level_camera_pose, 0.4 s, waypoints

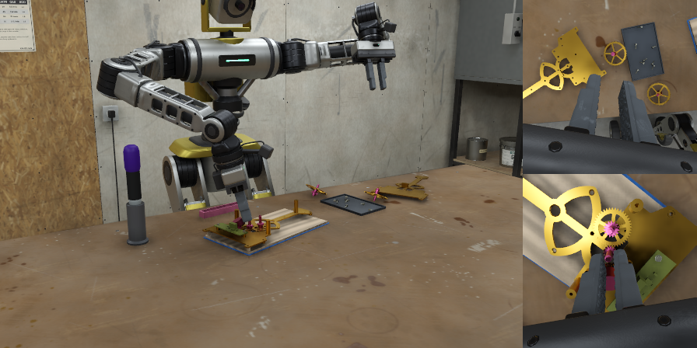R -36 396 1149, 26 97 3, 8 1 -100, 10. L 319 143 1502, 10 90 -42, -97 0 -23, 20. Base. Camera 450, 0 25 97, 100 1 0
R491599537526597503508501400010 L580536626510590458403500477020 B500500500

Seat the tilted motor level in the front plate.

R491585538526596503508501400010
